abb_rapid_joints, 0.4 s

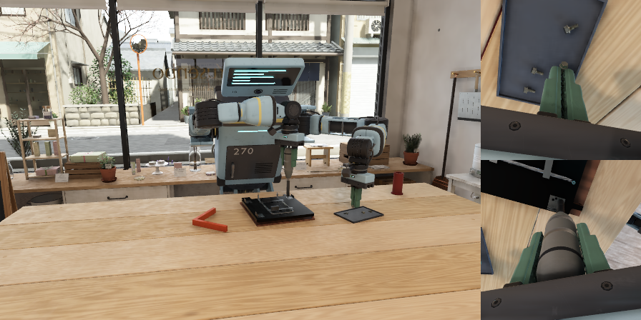R joints 136 1 -87 98 -77 91 -27, 393 83 926, 0 0 -100, -82 -57 0, 37. L joints 122 52 -96 99 89 -83 158, 538 295 794, 0 -1 -100, -93 -36 0, 3. Torso joints 313. Base. Camera 1572 -287 1201, -97 15 -21, 15 99 -1
T_ROB_R: MoveAbsJ [135.9,0.5,-87.3,97.5,-77.1,91.1,-27.1], vmax, fine, tool0;
T_ROB_R: g_MoveTo 36.7;
T_ROB_L: MoveAbsJ [122.1,52.4,-96.1,98.7,88.7,-83.0,157.9], vmax, fine, tool0;
T_ROB_L: g_MoveTo 2.6;
Set_torso [313.4];
Set_base [0.0,0.0,0.0];

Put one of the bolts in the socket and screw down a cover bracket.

T_ROB_R: MoveAbsJ [135.8,0.5,-87.4,97.8,-77.3,90.9,-26.9], vmax, fine, tool0;
T_ROB_R: g_MoveTo 26.7;
T_ROB_L: MoveAbsJ [120.4,54.7,-87.7,100.6,105.1,-77.9,147.8], vmax, fine, tool0;
T_ROB_L: g_MoveTo 0.0;
Set_torso [311.2];
Set_base [0.0,0.1,0.0];
